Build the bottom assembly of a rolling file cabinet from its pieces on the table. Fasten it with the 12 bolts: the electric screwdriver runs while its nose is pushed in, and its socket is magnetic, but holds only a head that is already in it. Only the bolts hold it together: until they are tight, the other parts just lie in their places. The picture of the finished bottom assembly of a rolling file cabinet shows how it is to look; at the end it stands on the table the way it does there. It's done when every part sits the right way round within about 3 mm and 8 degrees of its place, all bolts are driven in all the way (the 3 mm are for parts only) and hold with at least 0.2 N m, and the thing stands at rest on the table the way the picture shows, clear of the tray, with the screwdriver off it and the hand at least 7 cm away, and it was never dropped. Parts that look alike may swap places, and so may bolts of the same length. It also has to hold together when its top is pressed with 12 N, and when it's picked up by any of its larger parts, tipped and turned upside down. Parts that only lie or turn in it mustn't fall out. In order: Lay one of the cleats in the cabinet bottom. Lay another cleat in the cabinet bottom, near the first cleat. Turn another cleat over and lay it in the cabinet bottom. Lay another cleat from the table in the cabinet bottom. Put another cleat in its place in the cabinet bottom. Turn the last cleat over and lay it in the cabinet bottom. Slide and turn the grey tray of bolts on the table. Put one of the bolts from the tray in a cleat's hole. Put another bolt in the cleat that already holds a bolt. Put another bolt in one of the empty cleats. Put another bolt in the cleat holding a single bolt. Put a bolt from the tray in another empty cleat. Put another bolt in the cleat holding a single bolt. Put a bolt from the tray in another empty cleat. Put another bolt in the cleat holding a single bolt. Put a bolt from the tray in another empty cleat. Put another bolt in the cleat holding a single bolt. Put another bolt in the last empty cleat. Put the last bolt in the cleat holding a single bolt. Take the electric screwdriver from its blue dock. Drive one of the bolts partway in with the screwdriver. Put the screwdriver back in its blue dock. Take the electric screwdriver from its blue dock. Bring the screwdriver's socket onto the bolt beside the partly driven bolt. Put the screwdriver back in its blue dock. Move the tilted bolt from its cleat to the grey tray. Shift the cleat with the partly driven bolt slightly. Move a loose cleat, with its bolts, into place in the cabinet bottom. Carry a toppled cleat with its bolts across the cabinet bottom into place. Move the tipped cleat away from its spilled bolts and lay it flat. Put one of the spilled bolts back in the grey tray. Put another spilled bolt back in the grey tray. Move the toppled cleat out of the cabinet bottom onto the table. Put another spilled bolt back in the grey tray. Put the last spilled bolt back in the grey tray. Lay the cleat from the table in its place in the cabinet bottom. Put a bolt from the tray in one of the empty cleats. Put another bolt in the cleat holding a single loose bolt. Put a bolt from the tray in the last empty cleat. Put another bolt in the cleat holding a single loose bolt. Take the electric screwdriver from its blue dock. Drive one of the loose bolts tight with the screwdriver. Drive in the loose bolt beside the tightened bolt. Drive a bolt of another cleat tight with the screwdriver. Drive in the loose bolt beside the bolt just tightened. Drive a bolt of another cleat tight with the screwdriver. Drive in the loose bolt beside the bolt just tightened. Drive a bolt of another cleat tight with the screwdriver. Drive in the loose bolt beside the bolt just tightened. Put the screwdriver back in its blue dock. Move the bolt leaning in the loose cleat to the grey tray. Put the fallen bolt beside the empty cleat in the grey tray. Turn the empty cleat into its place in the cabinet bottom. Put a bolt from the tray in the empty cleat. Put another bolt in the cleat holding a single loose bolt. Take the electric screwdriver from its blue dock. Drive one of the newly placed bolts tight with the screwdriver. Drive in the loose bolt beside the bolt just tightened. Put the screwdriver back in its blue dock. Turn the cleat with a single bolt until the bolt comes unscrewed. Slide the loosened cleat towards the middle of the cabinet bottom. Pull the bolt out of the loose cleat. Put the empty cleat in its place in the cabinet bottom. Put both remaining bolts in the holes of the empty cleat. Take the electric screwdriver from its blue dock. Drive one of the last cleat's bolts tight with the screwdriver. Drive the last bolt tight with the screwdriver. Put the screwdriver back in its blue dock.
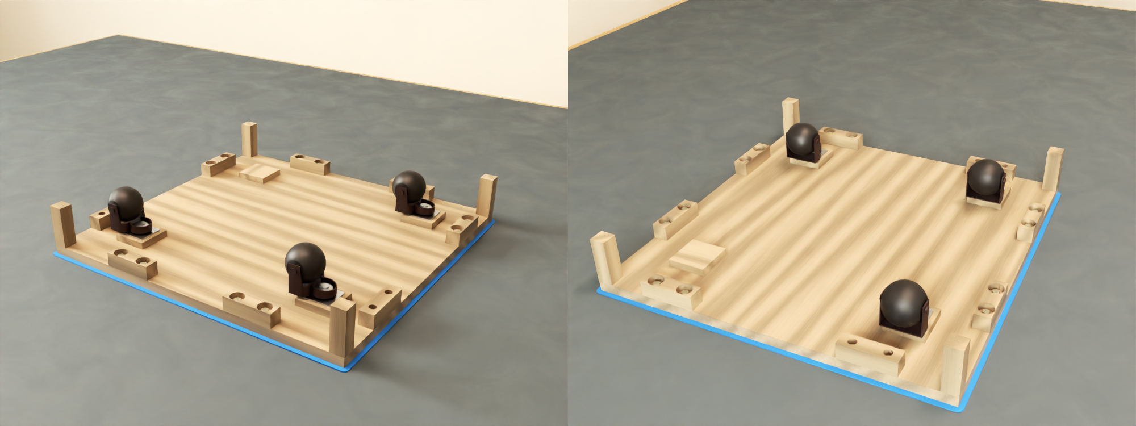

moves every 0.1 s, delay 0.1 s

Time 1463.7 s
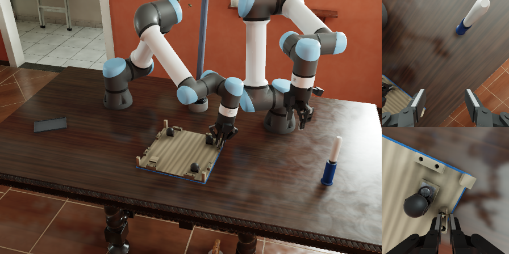C534 R533758599484599498599516507012 L595697547500600501542501409062

hold
hold
hold
hold
hold
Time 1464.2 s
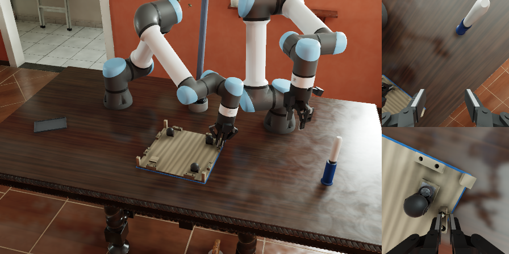C534 R533758599484599498598516507012 L595697547500600501542501409062

hold
hold
hold
hold
hold
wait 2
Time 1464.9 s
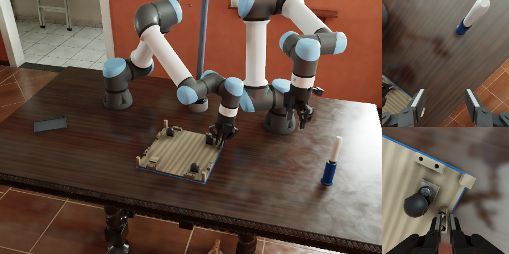C534 R533758599484599499599516507012 L595697547500600501542501409062

hold
hold
hold
hold
hold
hold
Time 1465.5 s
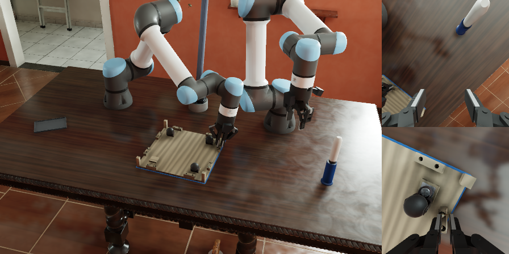C534 R533758599484599498599516507012 L595697547500600501542501409062

hold
hold
hold
hold
hold
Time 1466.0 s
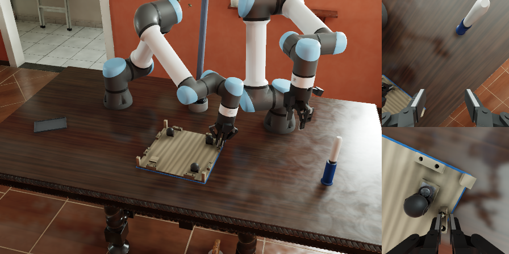C534 R533758599484599498598516507012 L595697547500600501542501409062

hold
hold
hold
hold
hold
